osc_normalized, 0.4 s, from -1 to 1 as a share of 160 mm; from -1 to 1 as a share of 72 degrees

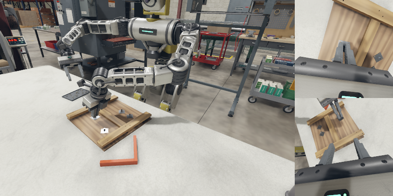R 452 -203 178, 24 72 -65, 93 -36 -5, 53. L 515 5 70, 0 -35 -94, -100 -3 1, 7. Base. Camera 857 522 481, -73 -49 -48, -58 82 4

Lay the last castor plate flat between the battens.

[0.000, 0.000, 0.000, 0.000, 0.000, 0.000, 0.03, 0.009, 0.012, -0.191, 0.011, -0.003, -0.008, 0.99, 0.000, 0.000, 0.000]
